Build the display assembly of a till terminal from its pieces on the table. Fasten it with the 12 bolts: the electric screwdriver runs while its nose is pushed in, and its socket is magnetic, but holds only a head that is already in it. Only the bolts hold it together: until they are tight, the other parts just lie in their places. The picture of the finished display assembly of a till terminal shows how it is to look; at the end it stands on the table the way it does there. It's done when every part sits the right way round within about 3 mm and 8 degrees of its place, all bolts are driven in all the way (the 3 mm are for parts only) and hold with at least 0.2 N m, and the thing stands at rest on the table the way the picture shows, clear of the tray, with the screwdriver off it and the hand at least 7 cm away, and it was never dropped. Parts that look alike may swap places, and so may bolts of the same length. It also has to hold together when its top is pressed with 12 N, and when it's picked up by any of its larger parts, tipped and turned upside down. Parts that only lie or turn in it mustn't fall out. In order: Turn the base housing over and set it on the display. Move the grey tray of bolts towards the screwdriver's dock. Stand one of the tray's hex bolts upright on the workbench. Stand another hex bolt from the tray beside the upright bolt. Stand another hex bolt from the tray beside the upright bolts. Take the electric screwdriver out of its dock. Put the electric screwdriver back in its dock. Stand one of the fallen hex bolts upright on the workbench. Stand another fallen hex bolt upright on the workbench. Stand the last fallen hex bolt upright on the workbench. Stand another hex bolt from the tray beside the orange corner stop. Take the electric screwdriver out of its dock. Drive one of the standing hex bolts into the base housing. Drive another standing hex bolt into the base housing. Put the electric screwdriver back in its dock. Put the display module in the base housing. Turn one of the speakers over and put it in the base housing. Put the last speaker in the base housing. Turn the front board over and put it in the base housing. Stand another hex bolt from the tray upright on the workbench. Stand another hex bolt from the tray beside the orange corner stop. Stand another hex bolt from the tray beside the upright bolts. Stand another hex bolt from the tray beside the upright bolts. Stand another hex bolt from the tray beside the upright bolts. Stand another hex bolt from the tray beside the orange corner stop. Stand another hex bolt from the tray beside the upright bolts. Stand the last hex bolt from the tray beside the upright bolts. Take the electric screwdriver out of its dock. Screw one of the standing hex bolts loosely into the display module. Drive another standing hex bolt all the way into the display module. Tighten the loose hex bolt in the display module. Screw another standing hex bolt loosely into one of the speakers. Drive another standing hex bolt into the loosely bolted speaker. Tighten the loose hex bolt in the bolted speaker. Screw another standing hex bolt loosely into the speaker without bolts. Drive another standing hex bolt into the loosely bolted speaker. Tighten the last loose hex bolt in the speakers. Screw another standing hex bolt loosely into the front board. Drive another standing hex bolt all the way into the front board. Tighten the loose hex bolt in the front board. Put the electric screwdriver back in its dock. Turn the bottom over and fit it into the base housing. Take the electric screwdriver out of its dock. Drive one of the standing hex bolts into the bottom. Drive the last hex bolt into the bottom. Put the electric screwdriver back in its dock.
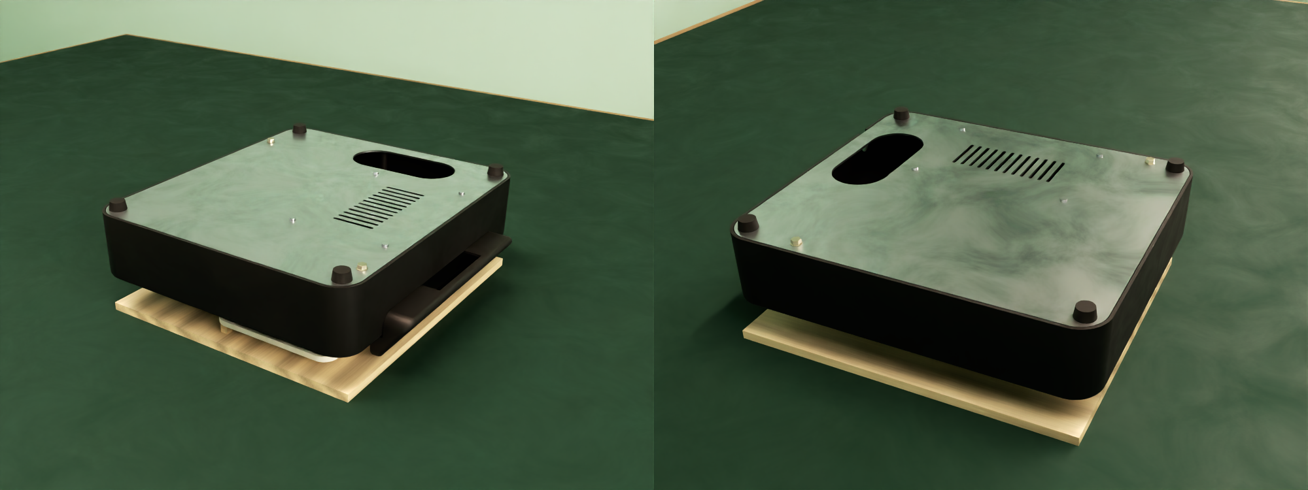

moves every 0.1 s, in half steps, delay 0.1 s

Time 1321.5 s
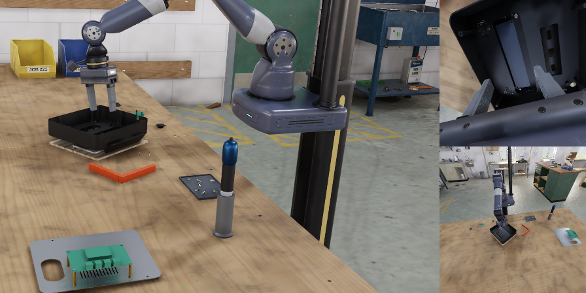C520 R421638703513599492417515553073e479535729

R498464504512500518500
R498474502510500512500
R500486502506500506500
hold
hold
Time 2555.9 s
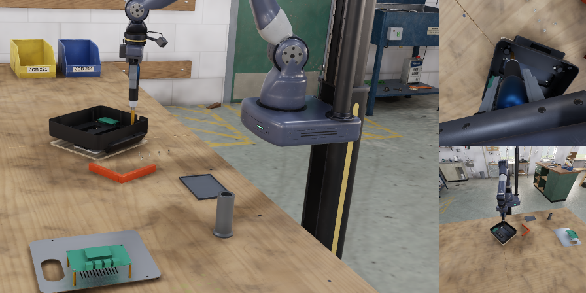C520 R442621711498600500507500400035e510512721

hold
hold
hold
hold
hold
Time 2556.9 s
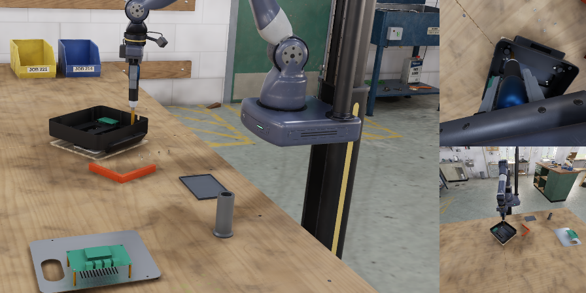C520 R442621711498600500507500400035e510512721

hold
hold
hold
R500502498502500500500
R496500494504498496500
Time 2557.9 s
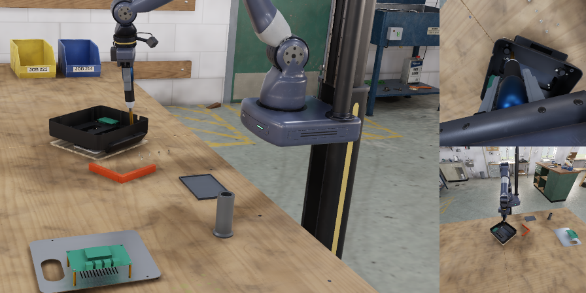C520 R439621706508599513508512401035e504516716

R481512476520500486500
R483512478518500486500
R484510480516500488500
R488508486512500492500
R494504490508500496500
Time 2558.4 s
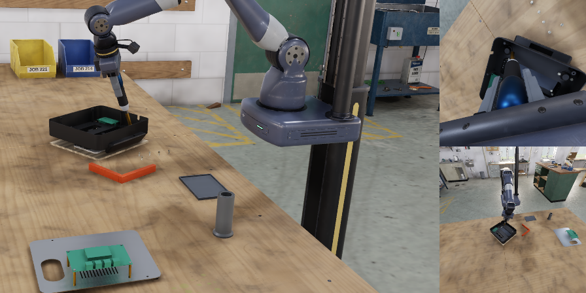C520 R433623700523592531511529405035e492530707

R498496494
R500488498
R502480502
R506474506496500502500
R512468516488500508500
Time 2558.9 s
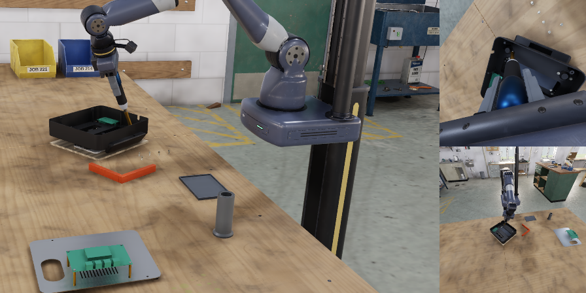C520 R433621699523592533511531406035e491532705

R519460526482500516500
R523458531478500517500
R523458527478500517500
R523460527478500517500
R525462527478500517500
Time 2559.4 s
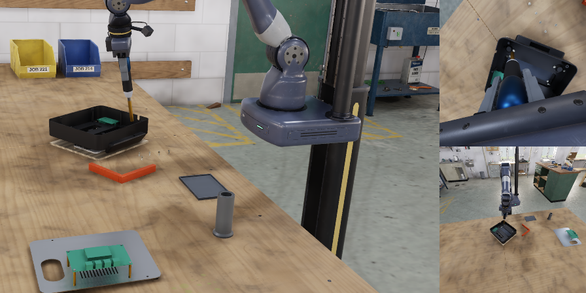C520 R438611705509599515508514401035e504517714

R525466529478500515500
R521472527482500514500
R512484516492500508500
hold
hold
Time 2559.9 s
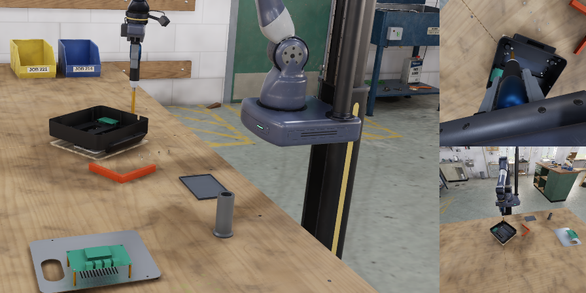C520 R443605711497600500507500400035e518507722

hold
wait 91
R504496500
R512496496
R524494489498502500500
R543494479498506500500
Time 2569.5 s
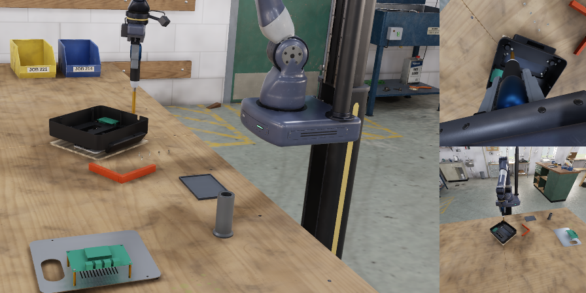C520 R444605710498600500507500400035e518507722

R559494467500510500500
R573498458500512500500
R579502454500512500500
R575512458500510500500
R563528468500508500500
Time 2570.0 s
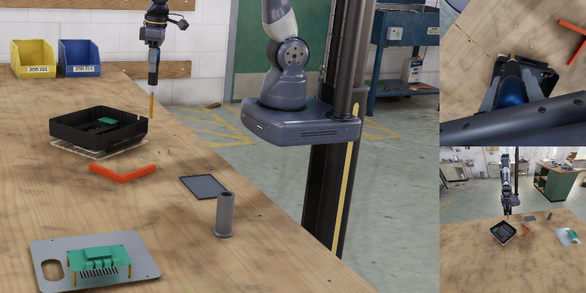C520 R460605700497600500498500400035e530502721

R545546477500506498500
R528558487498504498500
R514564494
R506558500
R502540502
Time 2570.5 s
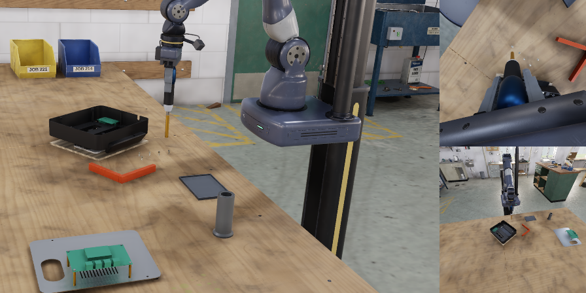C520 R471619694498600500493499400035e529503717

R500520502
R500506502
hold
hold
hold
hold
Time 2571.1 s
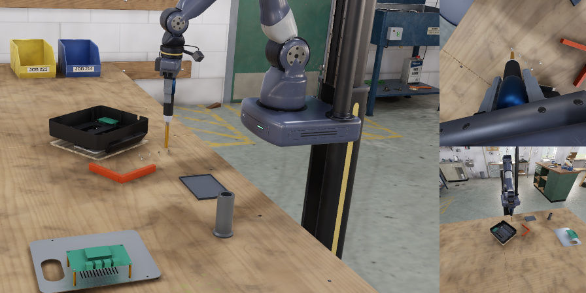C520 R471625694498600500493499400035e525505716

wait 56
R506500500
R512502496
R512502496500502500500
R510500498
R506500500
R502500500
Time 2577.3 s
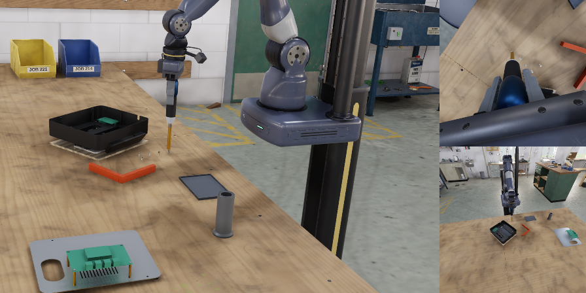C520 R473626694498600500492500400035e526504715

R500502500
hold
R502498502
R502498504
hold
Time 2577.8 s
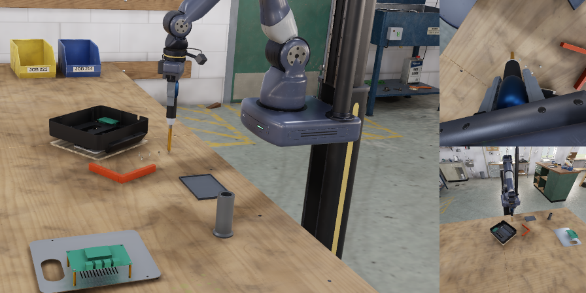C520 R473627693498600500492499400035e525505715

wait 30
R500498500
hold
hold
hold
hold
hold
hold
hold
hold
hold
hold
hold
hold
hold
hold
hold
hold
hold
hold
hold
hold
hold
hold
hold
hold
hold
R502498502
R502500502
hold
hold
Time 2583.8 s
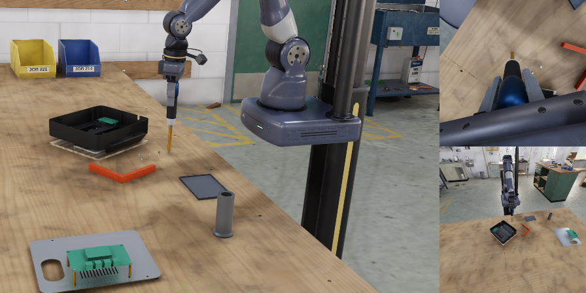C520 R473628694498600500492499400035e525505715

R500498500
hold
hold
hold
hold
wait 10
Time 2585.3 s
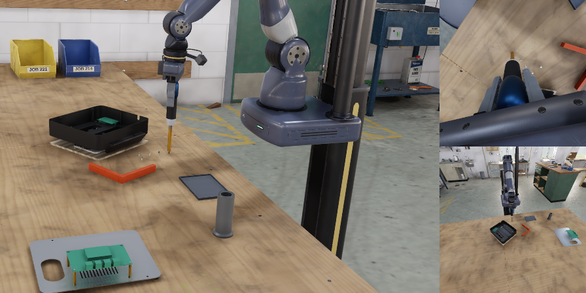C520 R473628694498600500492499400035e525505715

hold
R502498502
R502500502
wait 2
R502494500
R502488500
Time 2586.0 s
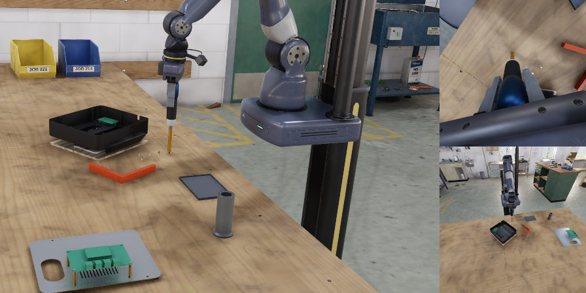C520 R473628694498600500492499400035e525505715

R500468502
R500446504
R502432504
R502430502
R502450500
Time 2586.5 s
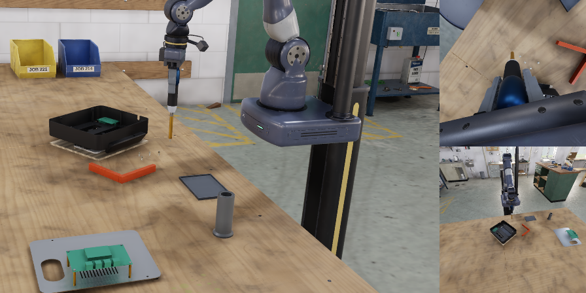C520 R474616694498600500492499400035e532502718

R500478500
hold
hold
hold
hold
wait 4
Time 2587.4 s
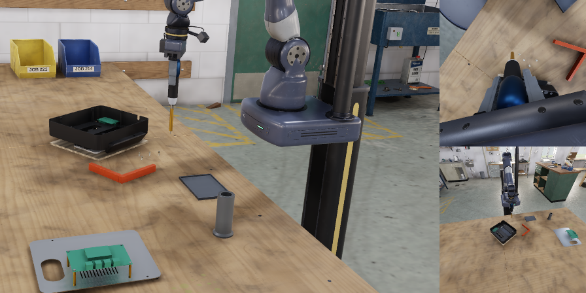C520 R473612694498600500492499400035e536501719

hold
hold
hold
hold
hold
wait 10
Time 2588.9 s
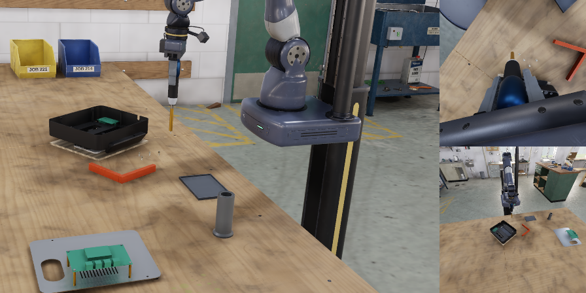C520 R473612694498600500492499400035e536501719

hold
hold
hold
hold
hold
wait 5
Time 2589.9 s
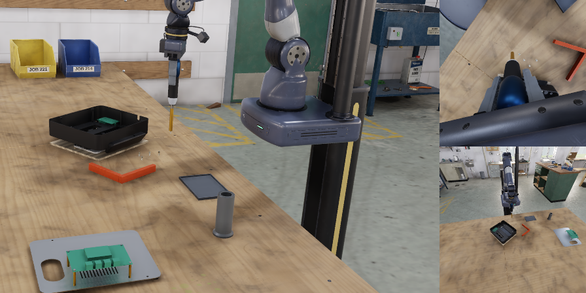C520 R473612694498600500492499400035e536501719

hold
hold
hold
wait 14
R500490502
R500482502
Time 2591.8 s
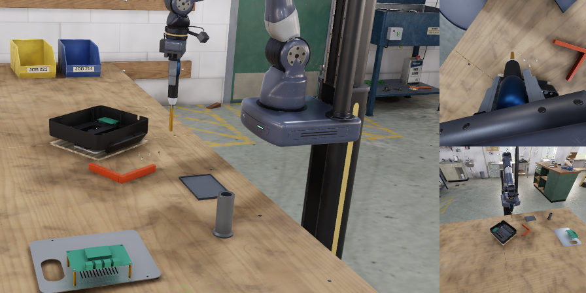C520 R473612694498600500492499400035e536501719

R488474510
R473472521
R457476537
R445484551
R435492558
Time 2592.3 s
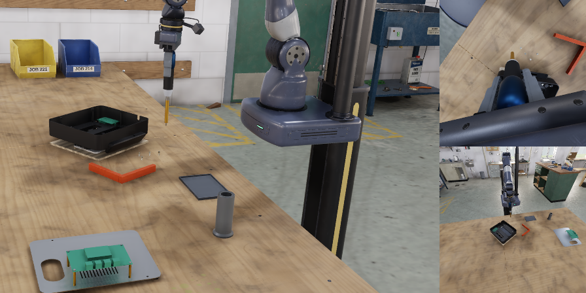C520 R468606698498600499492499400035e536501721

R432498562
R437500560
R445500555
R459500541502500502500
R475500525
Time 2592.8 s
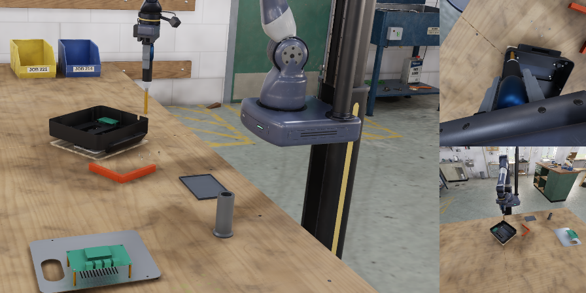C520 R450606714498600499492499400035e524504724

R488498512
hold
hold
hold
hold
hold
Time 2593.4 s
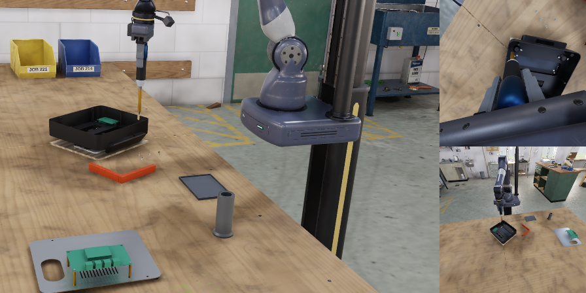C520 R447606718497600500492500400035e521505725

hold
hold
hold
R502498502
hold
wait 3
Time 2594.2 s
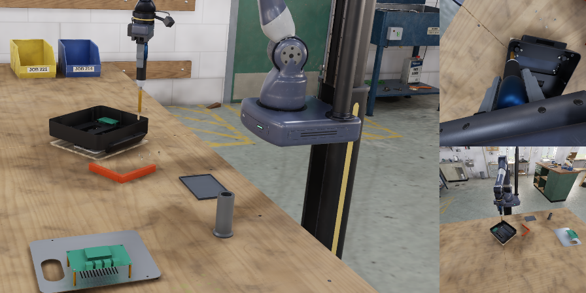C520 R447606718497600500492500400035e521505725

hold
hold
hold
hold
hold
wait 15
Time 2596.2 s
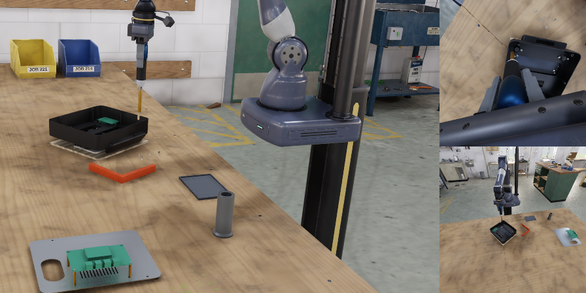C520 R447606718497600500492500400035e521505725

hold
hold
hold
hold
hold
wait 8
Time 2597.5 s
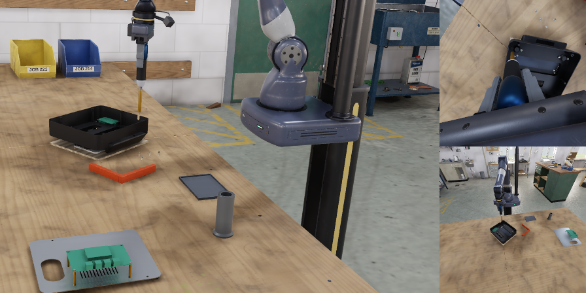C520 R447606718497600500492500400035e521505725

hold
hold
hold
hold
hold
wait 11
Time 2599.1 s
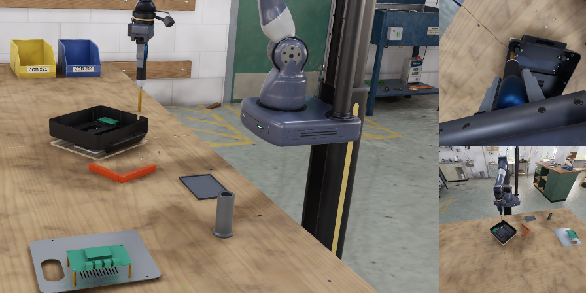C520 R447606718497600500492500400035e521505725

hold
hold
hold
hold
hold
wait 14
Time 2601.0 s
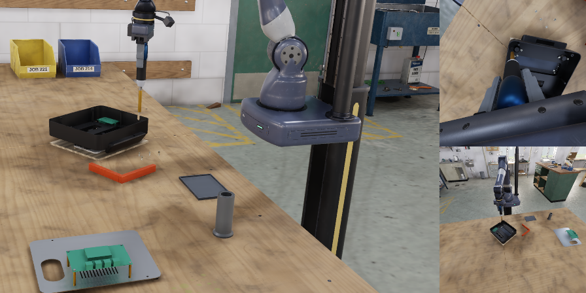C520 R447606718497600500492500400035e521505725

hold
hold
hold
hold
hold
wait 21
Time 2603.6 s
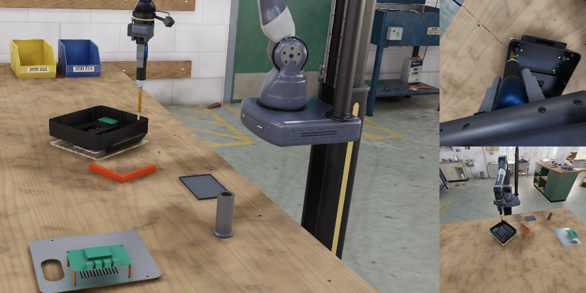C520 R447606718497600500492500400035e521505725

hold
hold
hold
hold
hold
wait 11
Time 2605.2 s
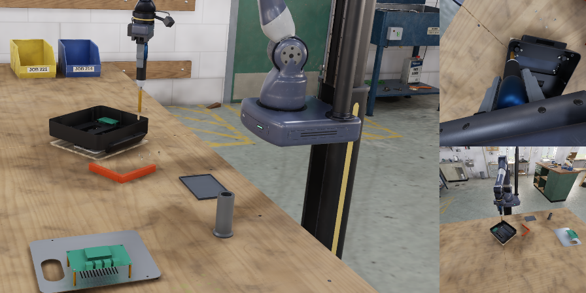C520 R447606718497600500492500400035e521505725

hold
hold
hold
hold
hold
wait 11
